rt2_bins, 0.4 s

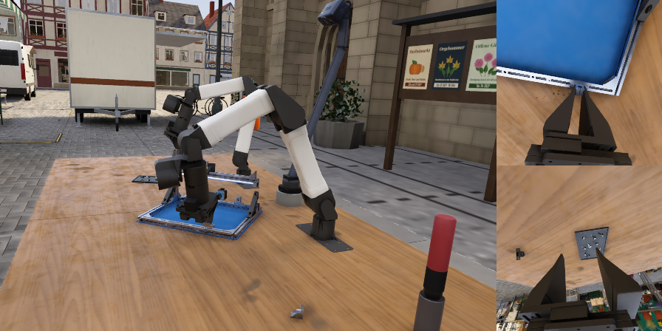R 306 -403 116, 32 -11 -94, 33 94 0, 56. L 367 194 45, -18 -21 -96, -75 66 0, 13. Camera 655 1112 408, -39 -90 -21, -92 39 5

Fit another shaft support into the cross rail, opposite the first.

0 128 128 128 128 128 128 64 126 128 125 129 132 128 228
